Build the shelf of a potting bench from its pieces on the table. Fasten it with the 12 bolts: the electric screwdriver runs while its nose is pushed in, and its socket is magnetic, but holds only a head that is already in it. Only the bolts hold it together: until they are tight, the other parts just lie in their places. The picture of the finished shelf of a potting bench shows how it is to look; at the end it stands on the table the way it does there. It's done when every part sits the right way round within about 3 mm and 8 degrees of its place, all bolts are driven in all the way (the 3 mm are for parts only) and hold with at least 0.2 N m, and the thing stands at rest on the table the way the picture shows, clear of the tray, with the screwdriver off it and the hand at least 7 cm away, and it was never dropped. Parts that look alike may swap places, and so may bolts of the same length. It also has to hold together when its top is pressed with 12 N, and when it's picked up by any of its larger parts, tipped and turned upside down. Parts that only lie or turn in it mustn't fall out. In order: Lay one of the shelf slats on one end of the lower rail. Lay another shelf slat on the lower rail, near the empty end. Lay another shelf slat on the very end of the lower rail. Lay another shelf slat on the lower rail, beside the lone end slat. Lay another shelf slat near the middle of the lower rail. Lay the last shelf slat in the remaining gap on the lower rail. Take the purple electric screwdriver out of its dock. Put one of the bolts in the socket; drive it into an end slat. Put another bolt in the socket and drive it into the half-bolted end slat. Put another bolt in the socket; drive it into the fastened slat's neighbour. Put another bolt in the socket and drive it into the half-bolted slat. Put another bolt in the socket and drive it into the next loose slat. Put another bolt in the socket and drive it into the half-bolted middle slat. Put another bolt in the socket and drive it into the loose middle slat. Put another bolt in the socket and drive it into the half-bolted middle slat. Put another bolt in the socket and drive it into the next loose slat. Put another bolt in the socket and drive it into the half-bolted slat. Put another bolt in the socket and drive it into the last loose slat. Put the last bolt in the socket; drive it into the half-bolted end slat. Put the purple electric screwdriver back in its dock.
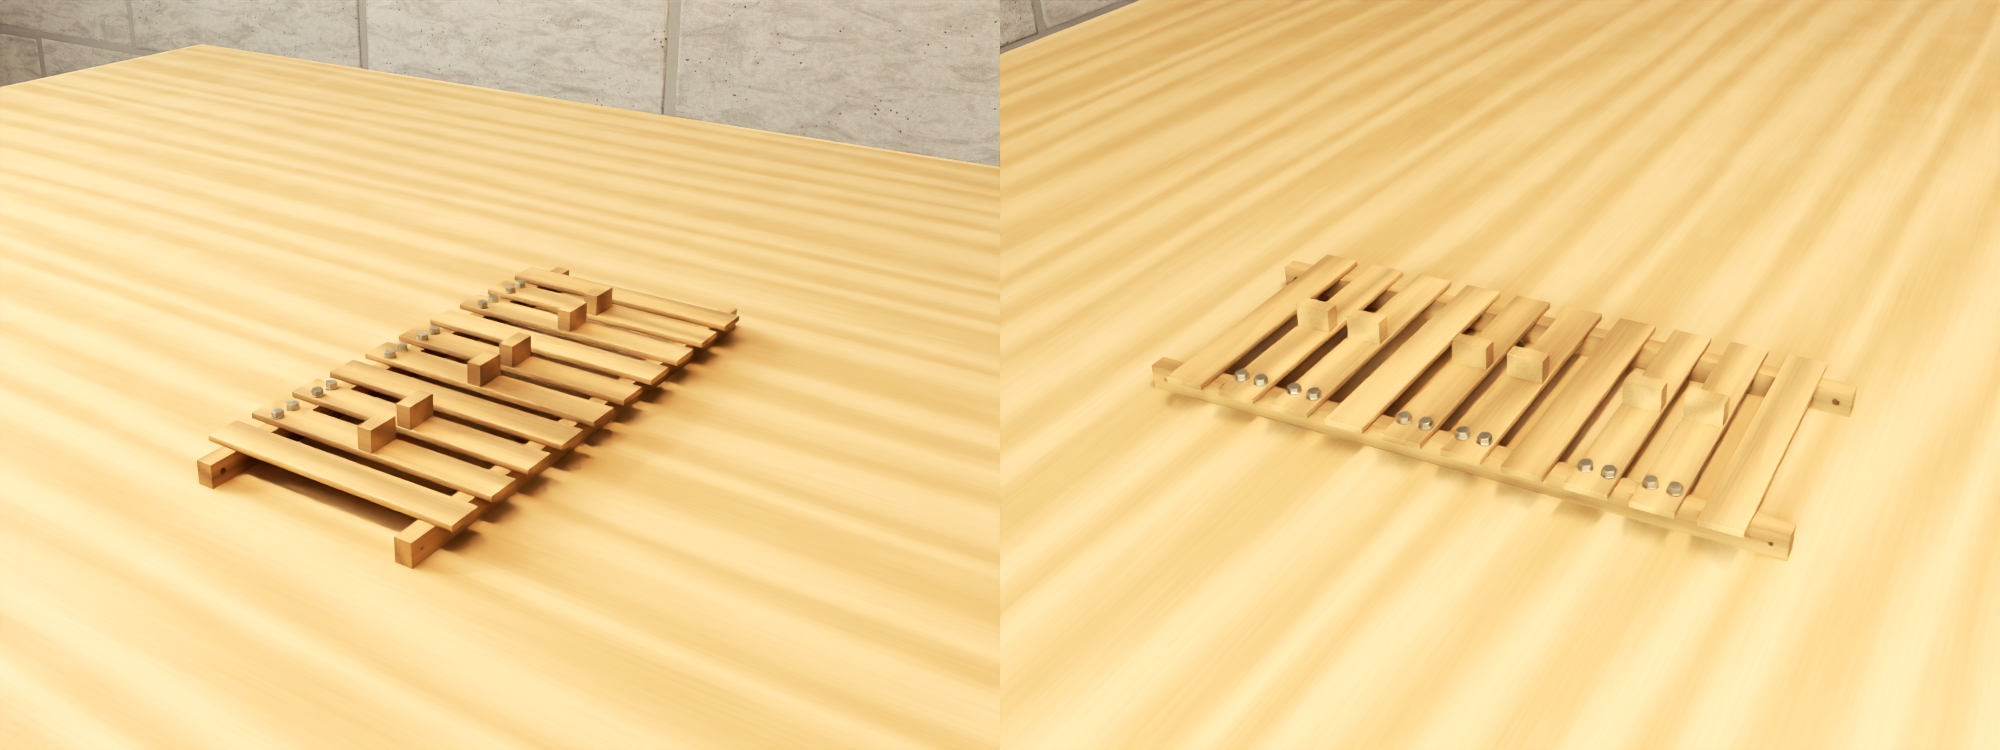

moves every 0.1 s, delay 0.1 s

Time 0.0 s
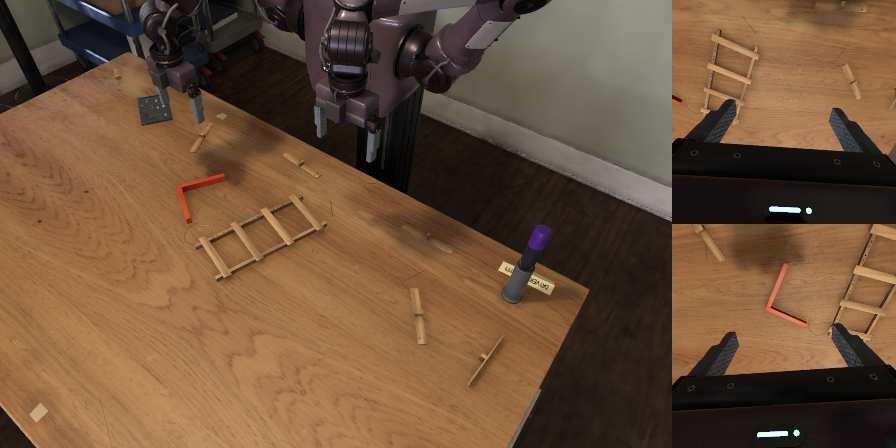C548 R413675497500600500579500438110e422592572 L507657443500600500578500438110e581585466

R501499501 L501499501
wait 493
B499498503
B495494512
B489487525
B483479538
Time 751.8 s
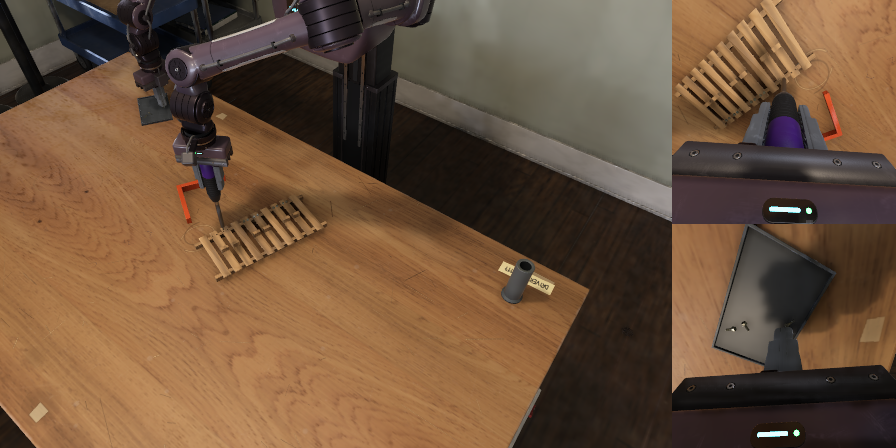C548 R366736591500600500564500577000e398611631 L432697457500600500401500514031e501596451

R501503500 L502501501
R501502500 L502500501
L502500501
L502500500
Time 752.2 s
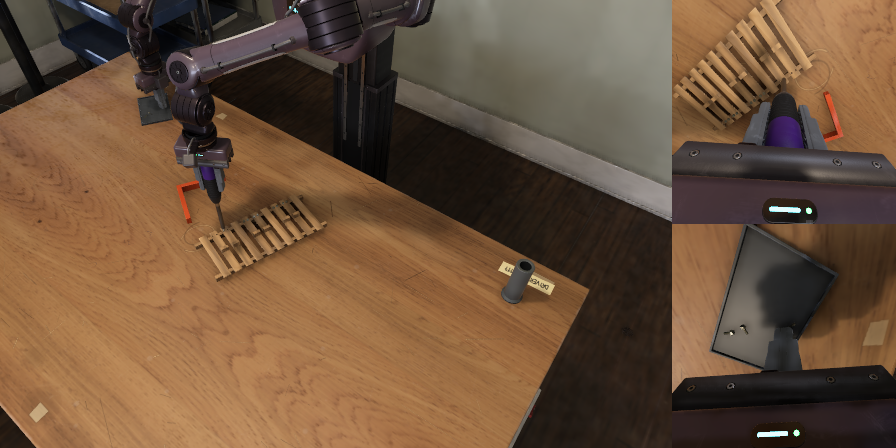C548 R365737591500600500564500577000e397612630 L432698457500600500401500514031e500596451

L501500500
R501500501
R500500502
R499500503
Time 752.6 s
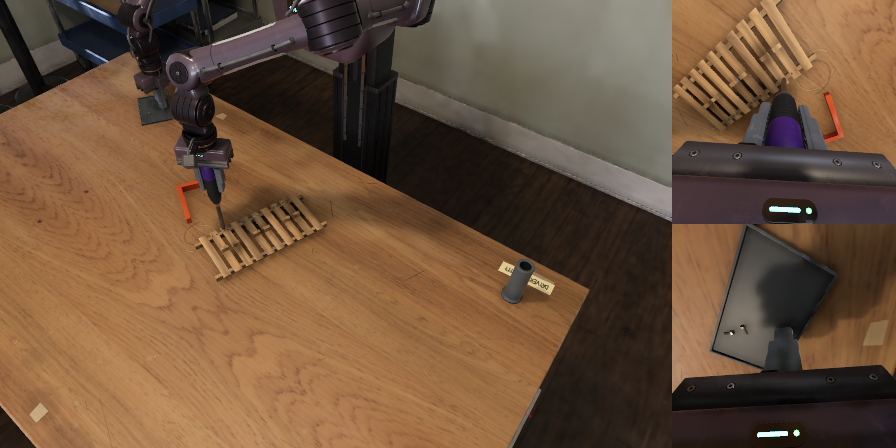C548 R365737591500600500564500577000e397612630 L432698457500600500401500514031e500597451

R498500504
R497500504
R497500505
R497500505
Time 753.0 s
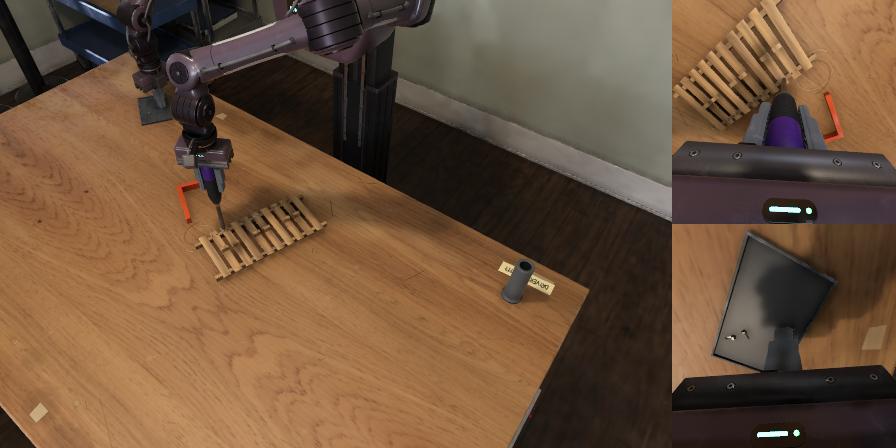C548 R364737592500600500564500577000e397612630 L432698457500600500401500514031e500597451

R496500505
R497500504
R497500504
R496500504
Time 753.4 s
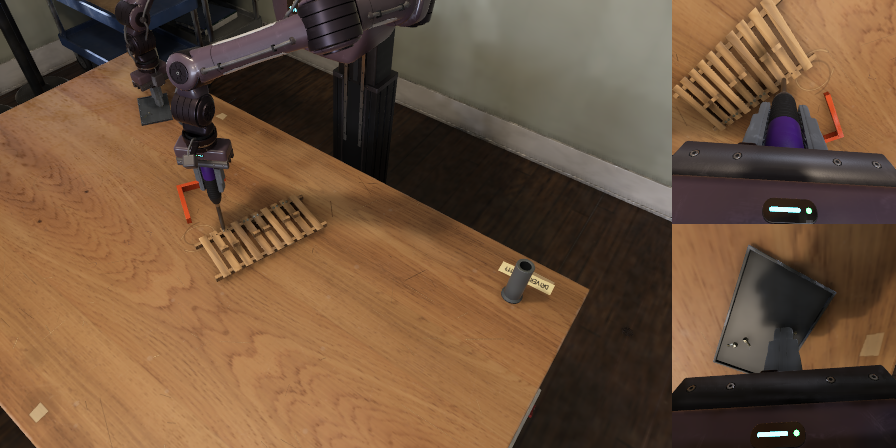C548 R362737594500600500564500577000e397612630 L432698457500600500401500514031e500597451

R497500504
R498500503
R498500503
R499500503
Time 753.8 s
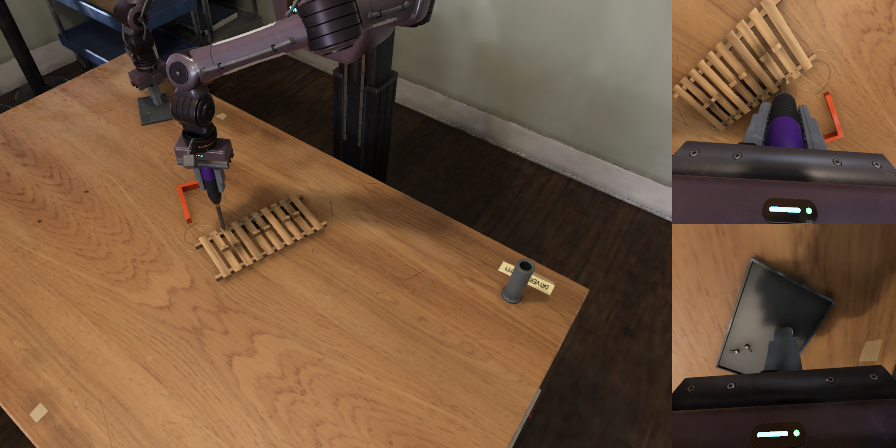C548 R360737595500600500564500577000e397612630 L432698457500600500401500514031e500597451

hold
hold
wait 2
R501498501
R501497501
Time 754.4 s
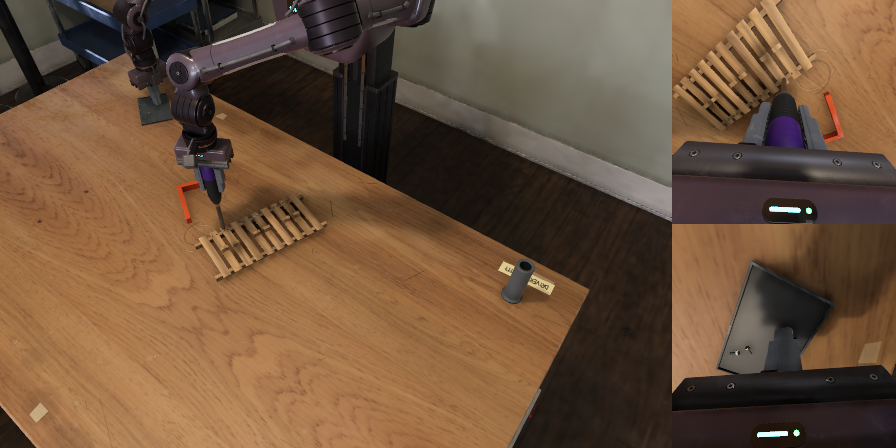C548 R360737596500600500564500577000e397612630 L432698457500600500401500514031e500597451

R501495500
R501493500
R501494500
hold
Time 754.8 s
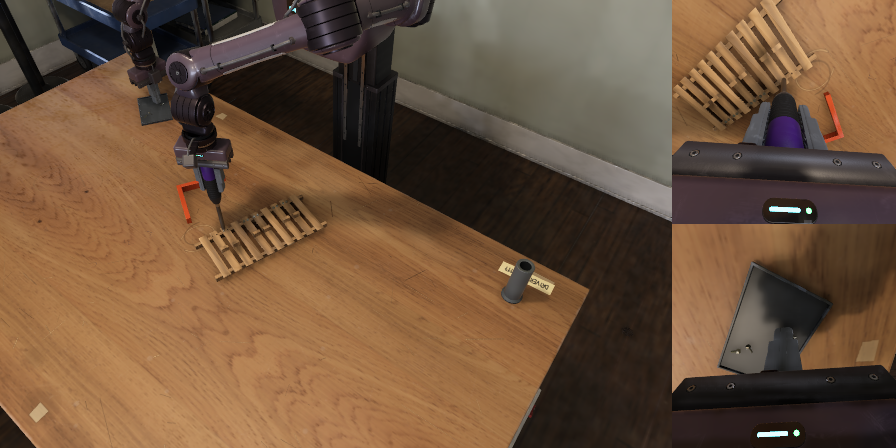C548 R360736596500600500564500577000e398611631 L432698457500600500401500514031e500597451

hold
hold
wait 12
R501497500500500500514
R501493500500500500509 L501499501
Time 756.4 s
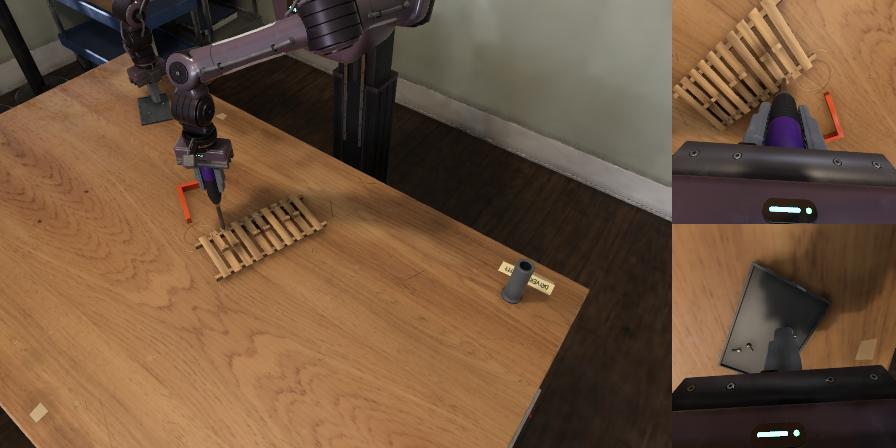C548 R360735596500600500564500577000e398611631 L432698457500600500401500514031e500597451

R502488500500496500500e505500505 L501499502
R504484501500488500500 L500499502e497499503
R506484502501477499500e505497506
R508488502500465498500
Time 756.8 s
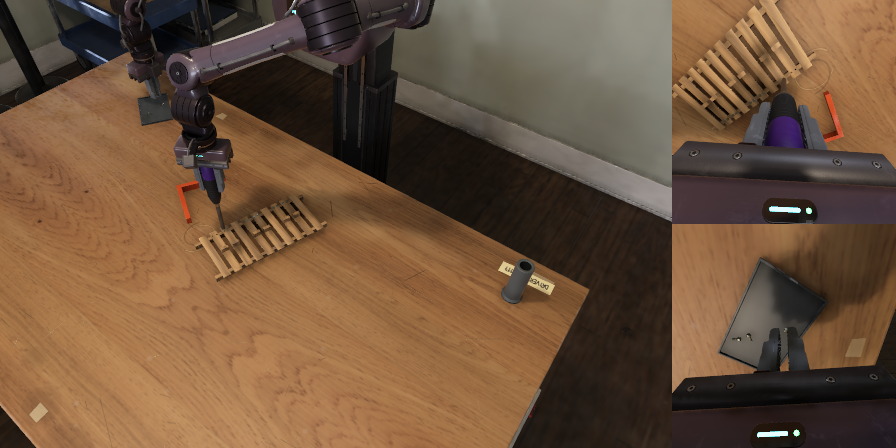C548 R360730596500600501553499584008e400610633 L432698457500600500401500514031e500597451

R510492502500458497500
R510495504500455497500 L502499500
R509497503500457498500
R509498502500463498500 L502499500
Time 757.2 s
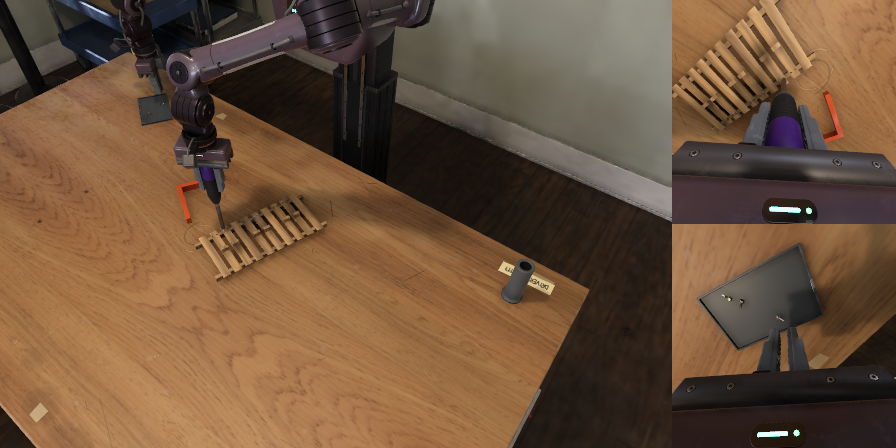C548 R364727597504600502493498600008e402608635 L432699457500600500401500514031e500596452

R508501502499469498500
R506505502499477498500
R504507501500485498500
R502507500500493499500
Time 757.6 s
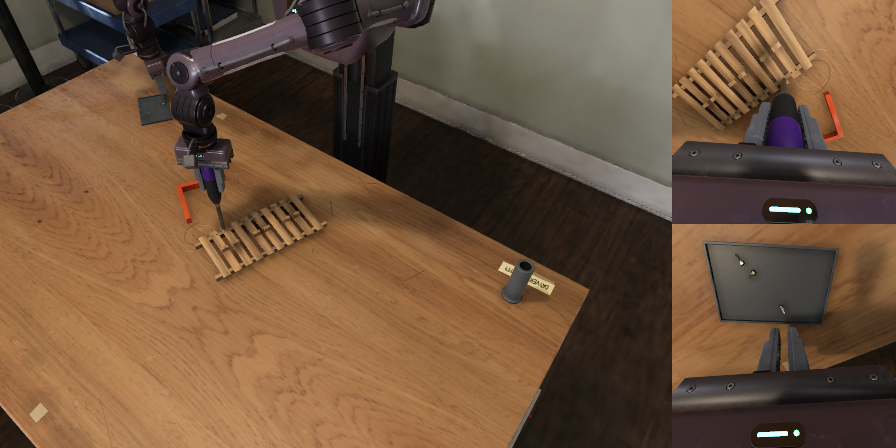C548 R367729598506600503452500588008e401607634 L432699457500600500401500514031e500596451

R502505500
hold
R501499501500500501500
hold
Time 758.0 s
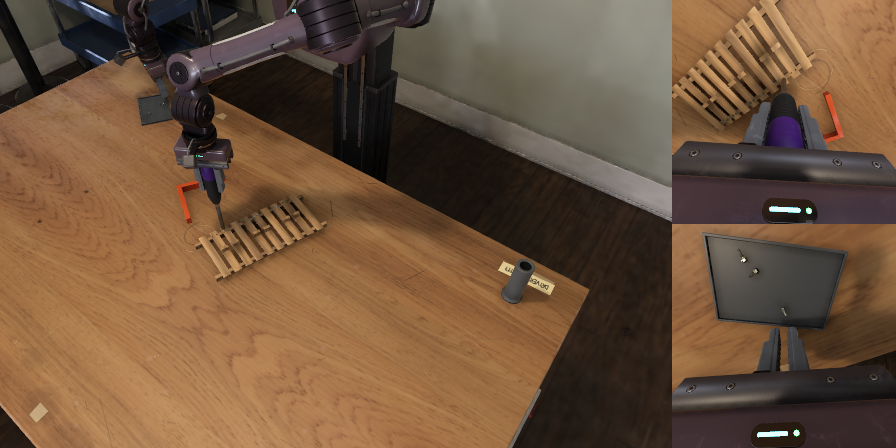C548 R367731598506600504449500586008e400608633 L432699457500600500401500514031e500596451

hold
hold
hold
hold
R502499500
hold
hold
R501499500
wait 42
R501499501501499499500
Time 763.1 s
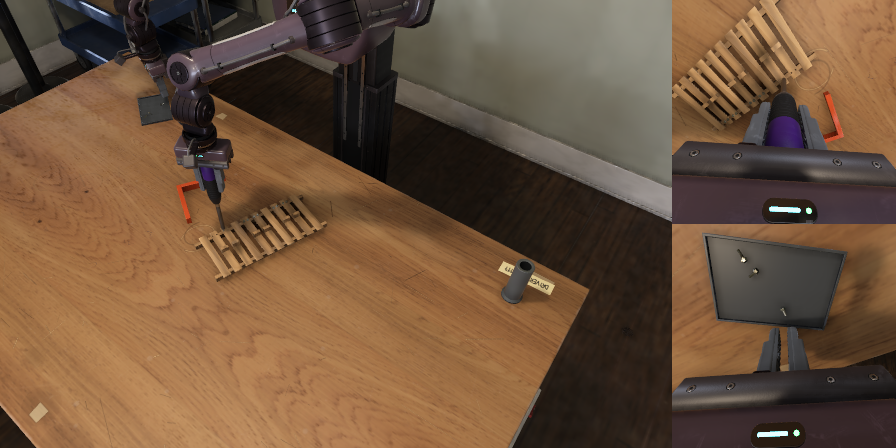C548 R367731598505600504449500586008e400608633 L432699457500600500401500514031e500596451

R501500501503498496500 L502499500
R500502500506496492500 L501500499
R499504500510494487500
R498505500512492484500 L501500500
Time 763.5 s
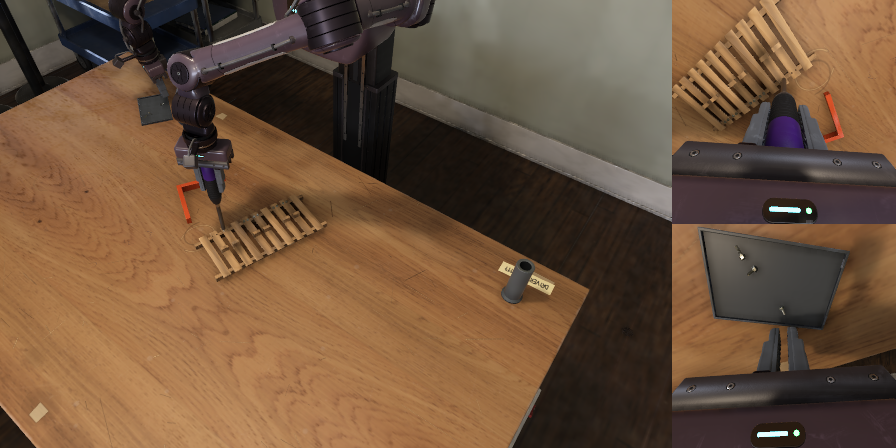C548 R367731598512599508446499584008e397611630 L432699457500600500401500514031e500597451

R498506500512492484500
R500507500510494486500e480527457 L502500501
R501507500507496491500
R501506500504498496500
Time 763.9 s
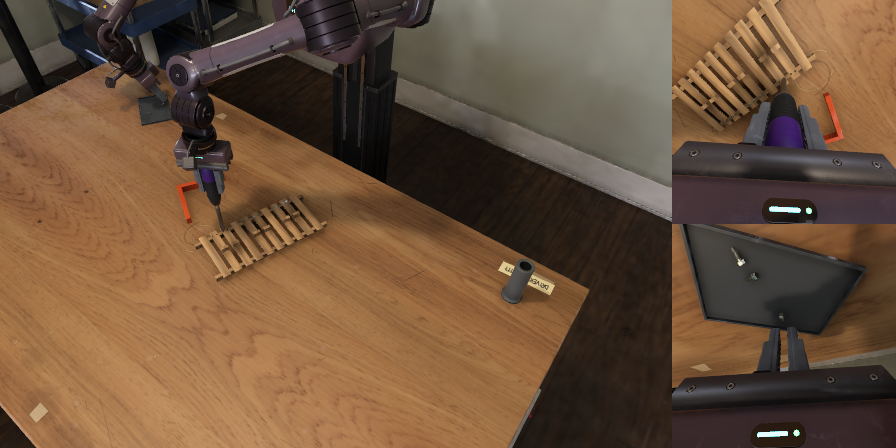C548 R365735598533591526437500578008e387624614 L432700457500600500401500514031e500597451

R503506502 L502499501
R502504501500499500500 L502499501
R501502500
R501500500500500500503
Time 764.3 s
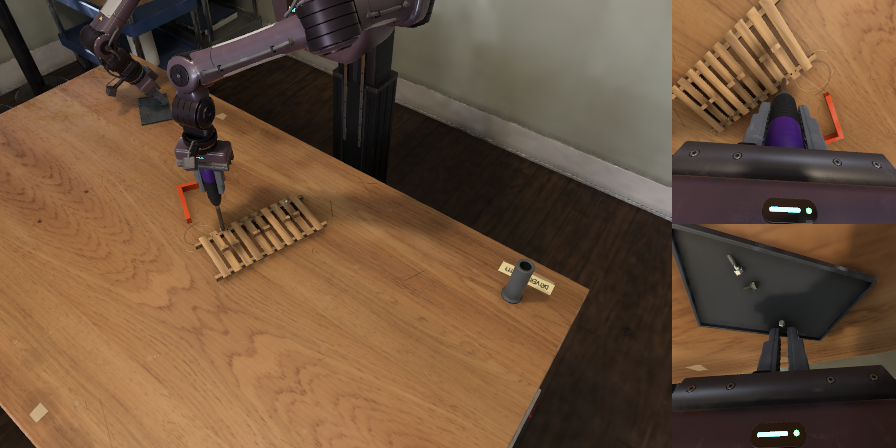C548 R365737598536588530435500576008e385627609 L432700457500600500401500514031e500597451

R501499500500500500503
R501499500500500500503
R502499500500500500496
hold
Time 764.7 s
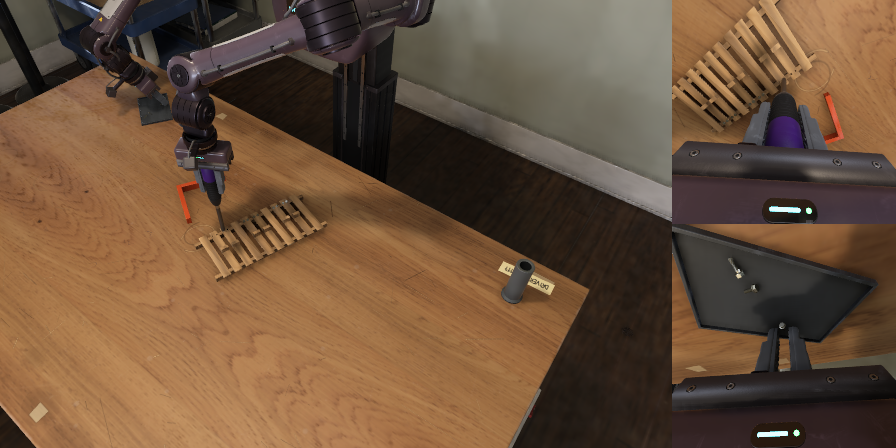C548 R365738598536588530435500576011e385627608 L432700457500600500401500514031e500597451

hold
R501499501
hold
hold
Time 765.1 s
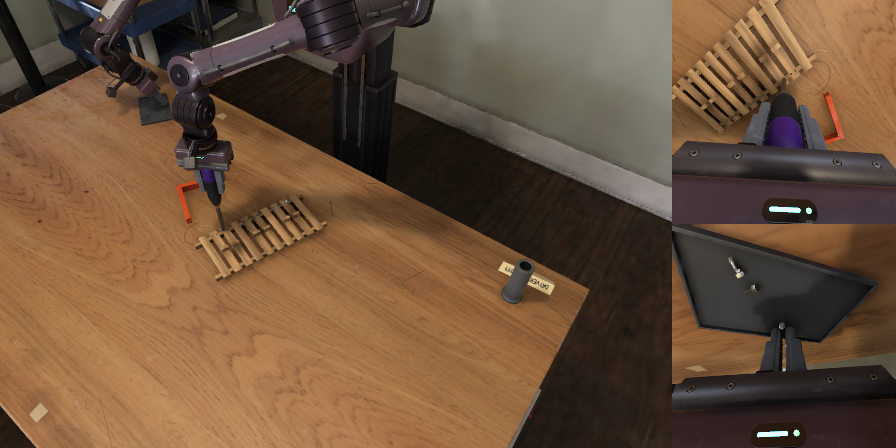C548 R365738598536588530435500576004e385627608 L432700457500600500401500514031e500597451

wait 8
R501499500 L502500500
R500499499 L502501500
R499499498497500504500 L502502501
R498500497493500509500 L502503501
R498501498488500514500 L502503501
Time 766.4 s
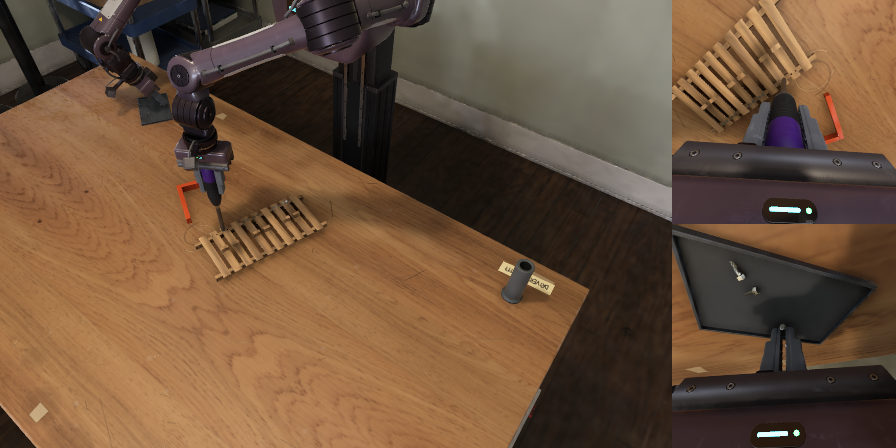C548 R365738597534590529435500576004e386626610 L432700457500600500401500514031e500597451

R498501498484500518500
R498500498485500517500
R499499498489500512500 L502503500
R500500498494501507500
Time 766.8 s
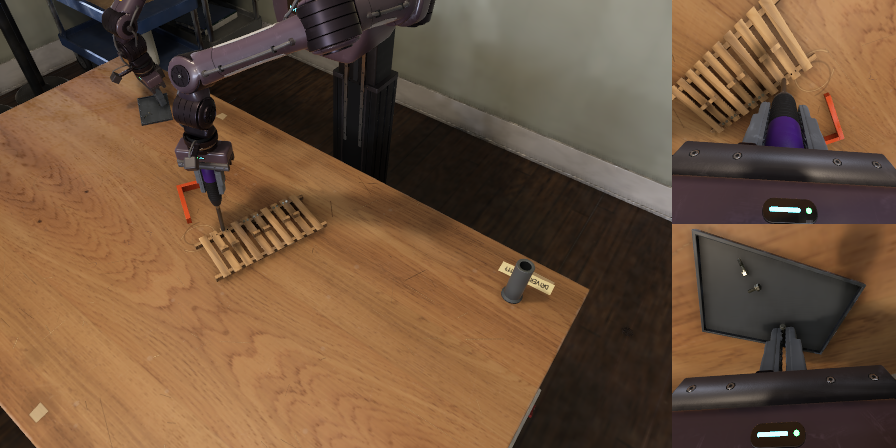C548 R363738597511599510435500576004e393616625 L432700457500600499401500514031e500597451

R501501499497501503495
R501501500
R502500501
hold
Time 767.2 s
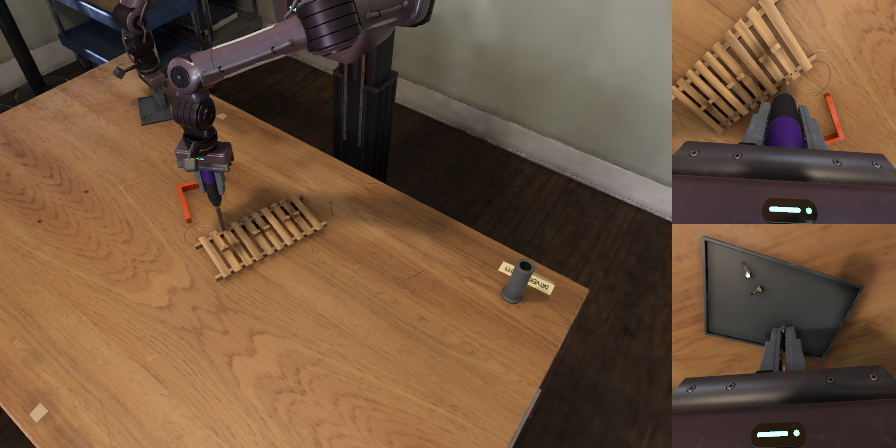C548 R363739596505600504436500577004e395613628 L432701457500600500401500514031e500597451

hold
hold
hold
hold
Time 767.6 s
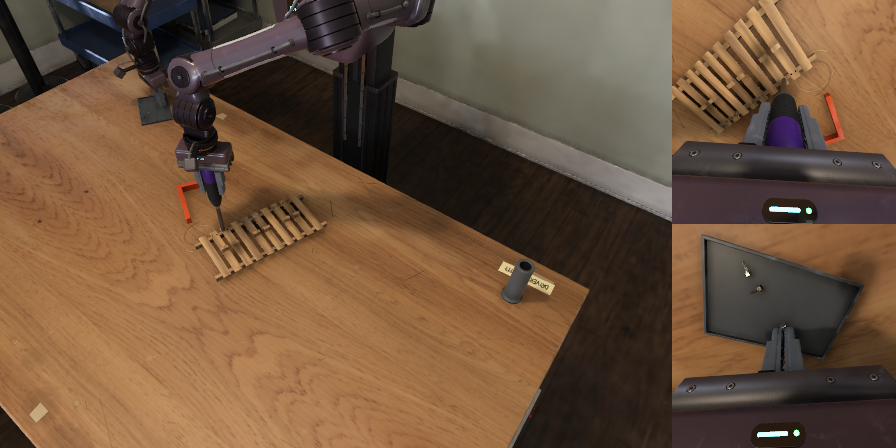C548 R363739596505600504436500577001e395613628 L432701457500600500401500514031e500597451

hold
hold
hold
hold
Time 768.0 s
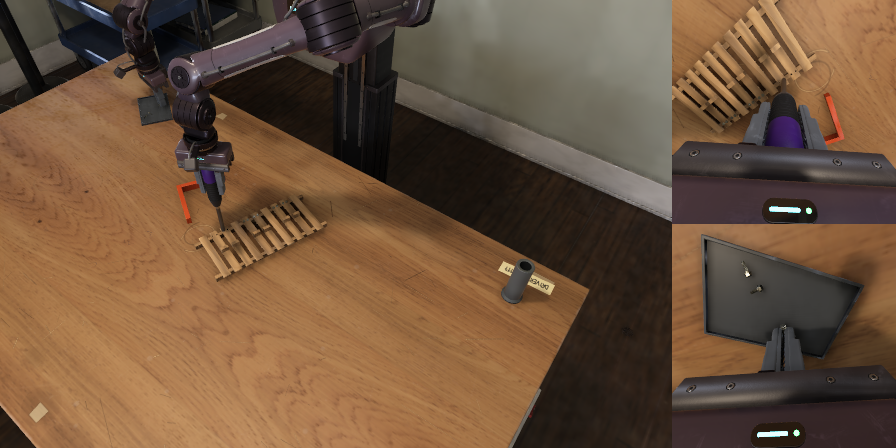C548 R363739596505600504436500577001e395613628 L432701457500600500401500514031e500597451

hold
hold
hold
hold
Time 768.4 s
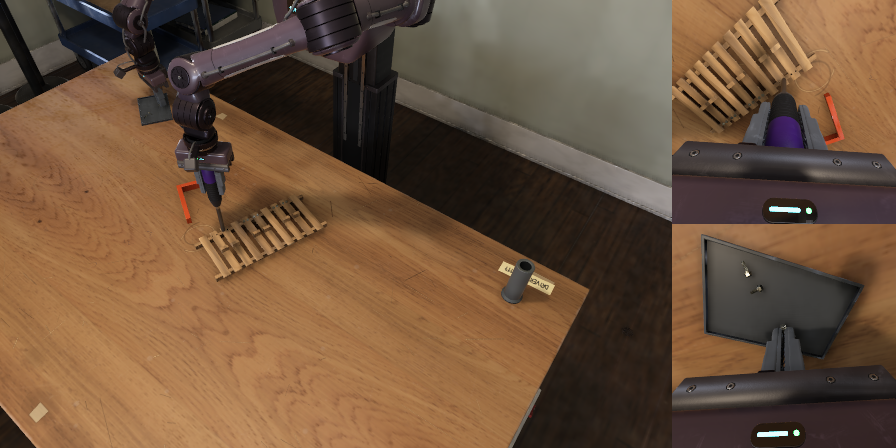C548 R363739596505600504436500577001e395613628 L432701457500600500401500514031e500597451

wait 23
R501498500
R502494501
R507488500
R516483497499499501500
R526482491497498502500
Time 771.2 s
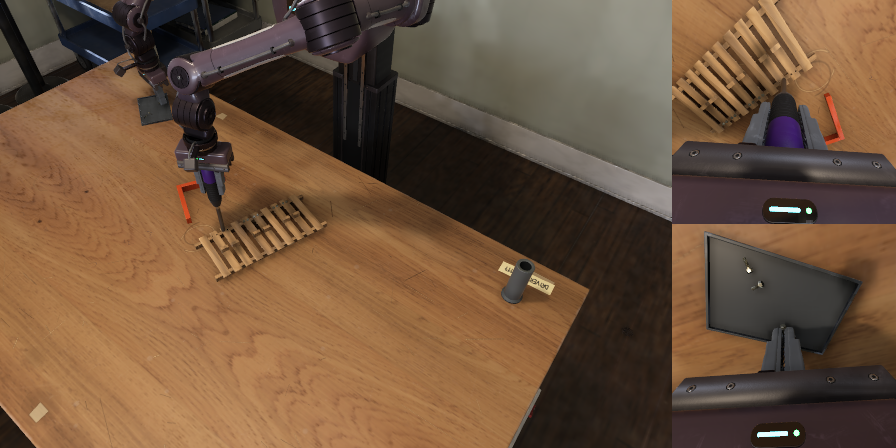C548 R364737596505600504436500577001e397611629 L432701457500600500401500514031e500597451

R536485482494498503500e515488515
R541489474493498504500
R541492469492497505500
R540495467492497504500
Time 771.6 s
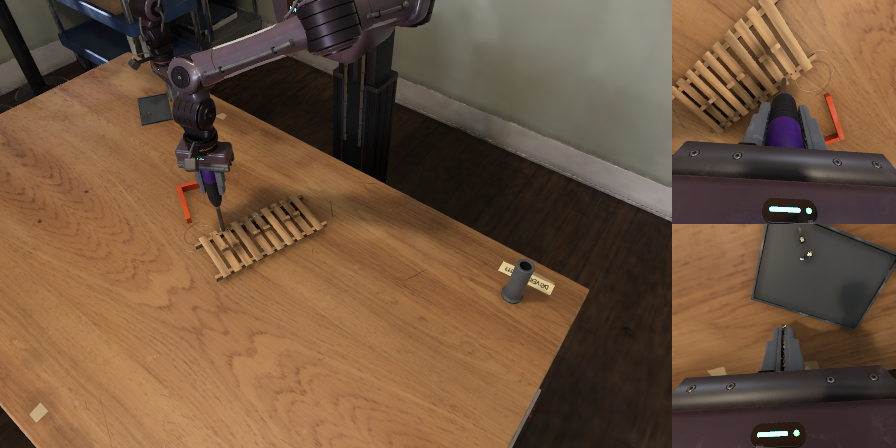C548 R378730589500600497434502575001e403606636 L432701457500600500401500514031e500598451

R538496465492497505500
R536497464492497505500
R535497462492497505500
R535498461492497505500
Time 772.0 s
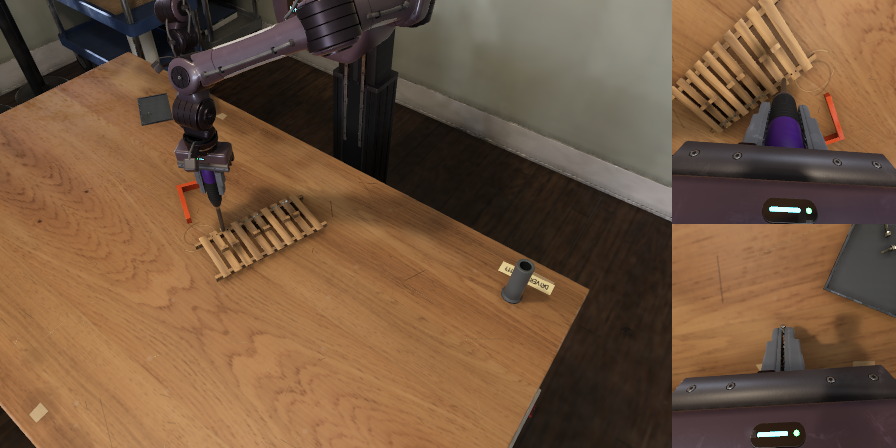C548 R395728573493599485430506571001e403605636 L432701457500600500401500514031e500598451

R534498460491497506500
R532498460491497506500
R532498460492497506500
R531499459492497506500
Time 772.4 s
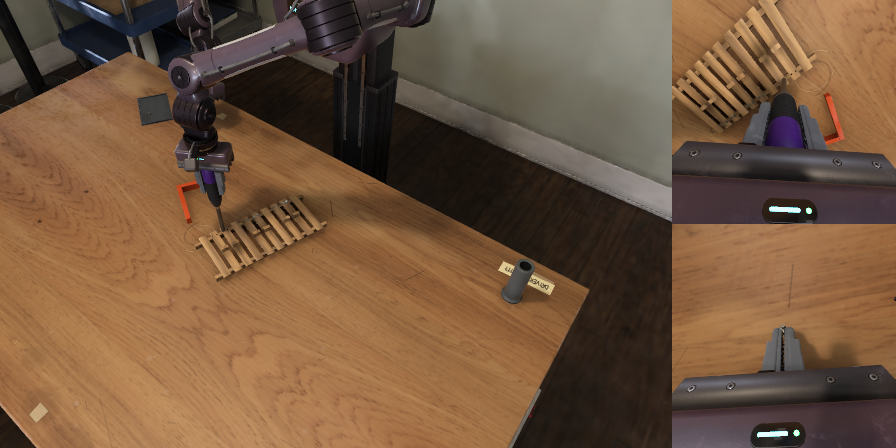C548 R409728555485595472426508567001e397612630 L432701457500600500401500514031e500598451

R530498458492497506500
R529498457492497506500e484538465
R528498456492497507500
R525498455492497507500
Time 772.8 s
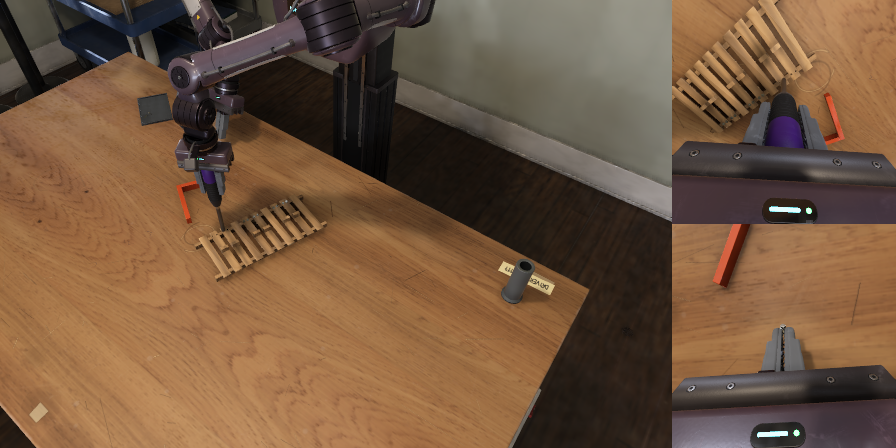C548 R422728537479590461422509563001e389627617 L432701457500600500401500514031e500598451

R526499456492497506500
R525499454492497507500
R524499453492498507500
R522499452492498507500
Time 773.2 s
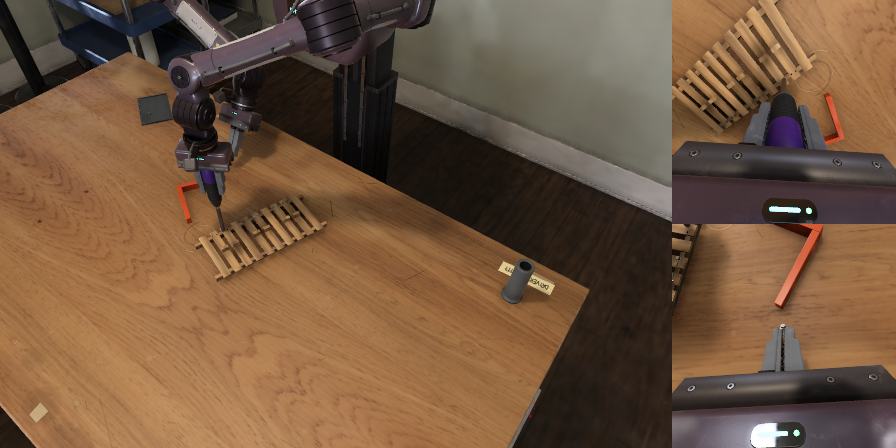C548 R432727517472582450419507558001e387646595 L432701457500600500401500514031e500598451

R521500453492498507500
R520500453492498507500
R518499452493498507500
R515499451493498507500
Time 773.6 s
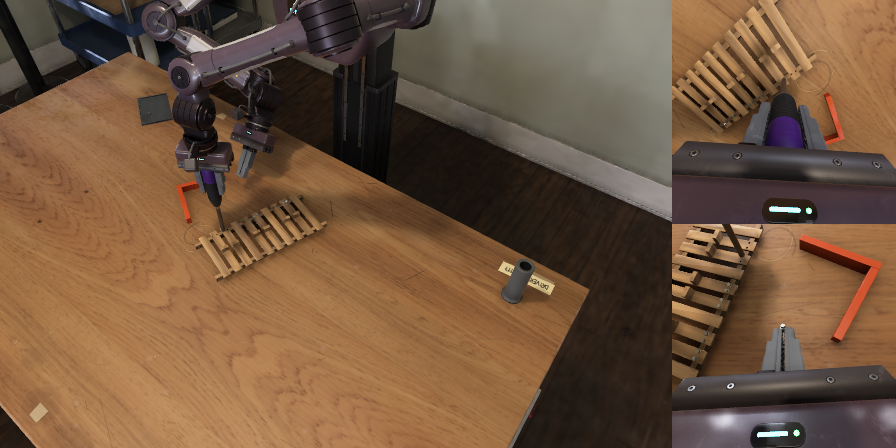C548 R440728495466572440416505554001e393655566 L432701457500600500401500514031e500598451

R511499451493498506500
R507501450494498505500
R501503450495498505500
R495505455496499504500
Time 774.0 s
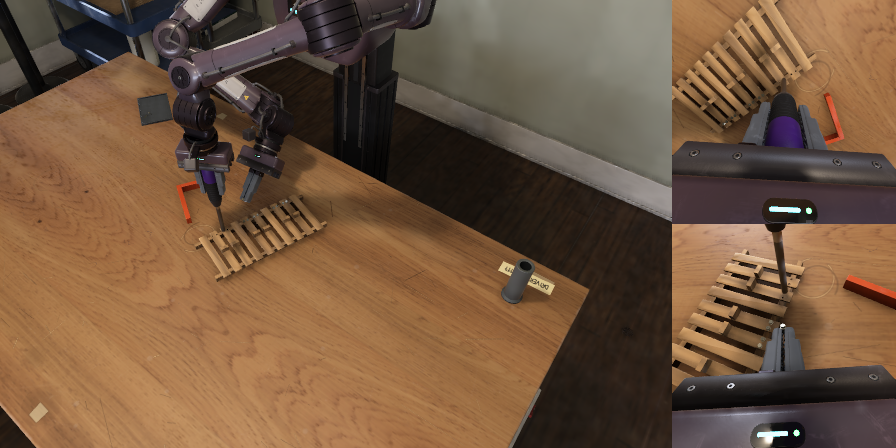C548 R445728473460562433414501552001e402661553 L432701457499600500401499514031e500598451

R490507462497499502500
R487508471
R488507479499499500500
R491506486
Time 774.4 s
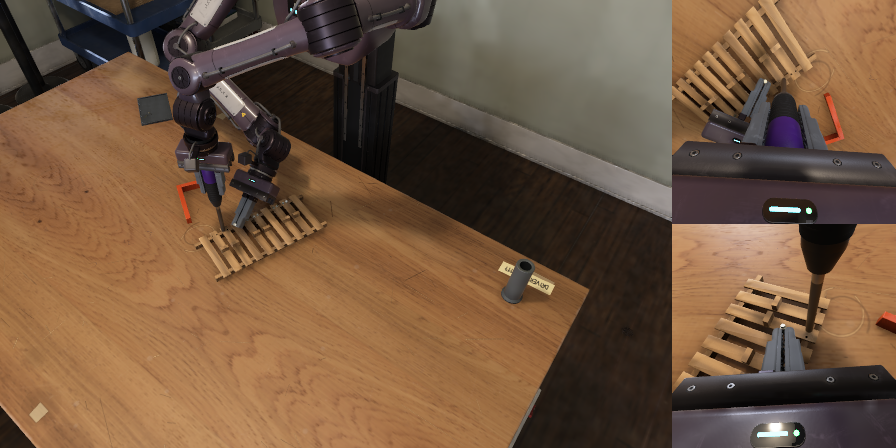C548 R440731455458557430414500551001e408665551 L432701457499600500401499514031e500598451

R494503491
R497503496
R499503499
R500504501
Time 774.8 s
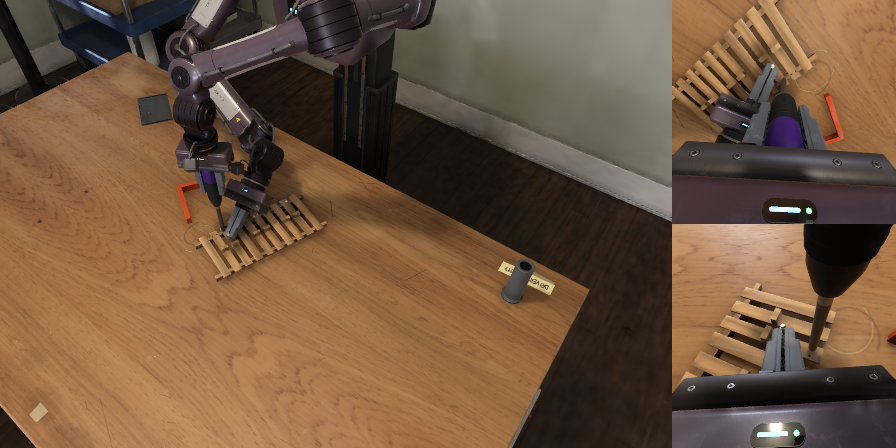C548 R437733450459557429414500550001e409666551 L432701457500600500401500514031e500598451

R501503502
R502503502
R502504502
hold
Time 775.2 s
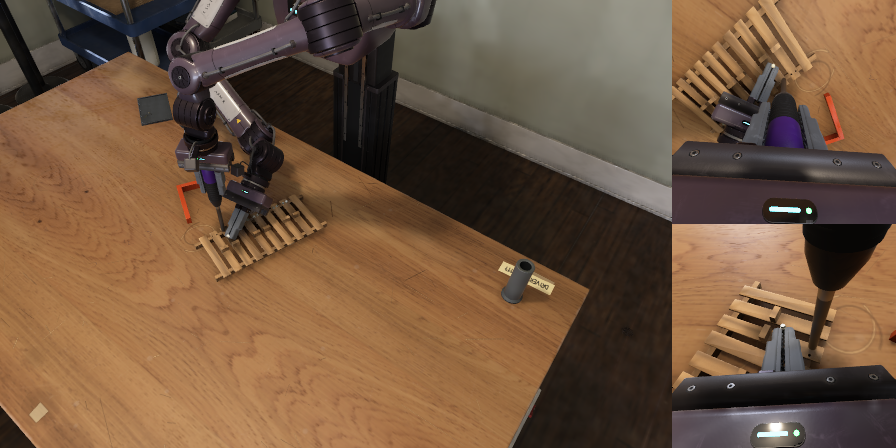C548 R437734450459557429414500550001e409667551 L432701457499600500401499514031e500598451

hold
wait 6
L501502501
L500503501
L500504501
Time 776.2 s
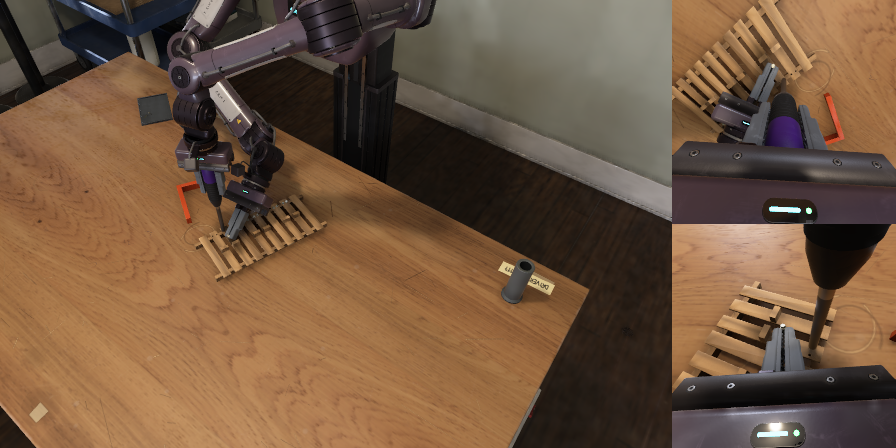C548 R437734450458556429414500551001e409667551 L432701457500600500401500514031e499598452

hold
L501503501
hold
R501504502 L501503501
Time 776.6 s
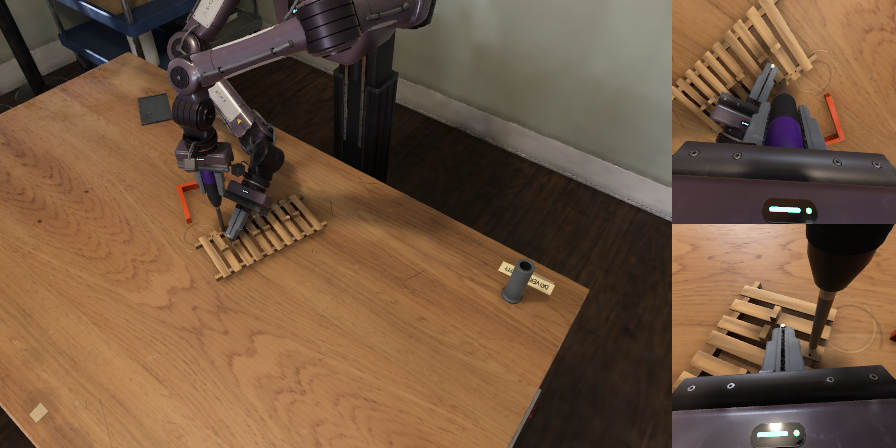C548 R438734450459556428414501550001e409667551 L432701457500600499401500514031e499598452

hold
L501504501
hold
hold
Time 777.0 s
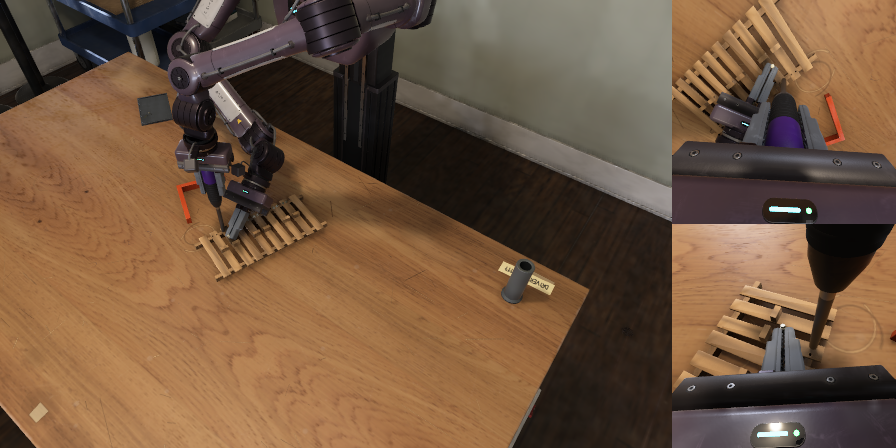C548 R438734450459556428414501550001e409667551 L432701457500600499401500514031e499598452

hold
hold
hold
hold
